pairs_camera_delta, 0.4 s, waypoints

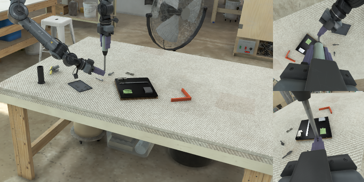R -203 -108 1852, 83 33 46, 29 45 -85, 2. L -179 -261 1783, -5 89 45, -66 -37 66, 35. Base. Camera 1663, 6 -89 -45

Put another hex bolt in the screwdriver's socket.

R: position x=-2 y=-1 z=+0 rotation rx=+0.1 ry=+0.6 rz=+0.5 grip=-2 | L: position x=+0 y=+0 z=+0 rotation rx=+0.0 ry=-0.4 rz=-0.2 grip=-34 | base forward=+0 left=+0 turn_left=+0.0
